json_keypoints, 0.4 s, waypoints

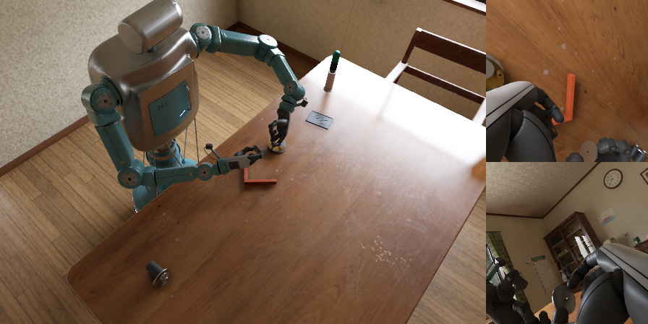R 520 104 918, 7 99 -10, 90 -2 43, 17, tips 17 25 107, 17 69 107, 6 45 63. L 531 166 932, 0 -100 -1, -22 0 98, 29, tips 16 -16 107, 16 -77 107, 6 -44 74. Base. Camera 1081 -639 2031, -40 47 -79, 75 66 1
{"right": {"points": [512.4, -15.1, 929.4, 503.5, 104.4, 909.8, 537.2, 103.7, 925.9], "thumb": [16.8, 24.8, 106.6], "index": [17.5, 69.4, 107.4], "middle": [6.4, 45.0, 62.5]}, "left": {"points": [531.3, 286.1, 932.2, 525.5, 166.0, 955.5, 536.4, 166.2, 907.7], "thumb": [16.0, -16.5, 106.8], "index": [16.1, -77.3, 107.4], "middle": [6.2, -43.8, 74.1]}, "base": [0.0, 0.0, 0.000]}

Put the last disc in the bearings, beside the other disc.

{"right": {"points": [529.5, 13.0, 929.3, 519.9, 133.0, 923.7, 539.3, 133.0, 934.8], "thumb": [17.0, 29.4, 105.3], "index": [17.5, 64.4, 105.4], "middle": [6.5, 44.8, 63.1]}, "left": {"points": [531.8, 279.9, 930.4, 527.2, 159.7, 953.7, 533.8, 160.0, 905.1], "index": [16.2, -77.8, 107.4], "middle": [6.3, -43.8, 73.2]}, "base": [0.0, 0.5, 0.000]}
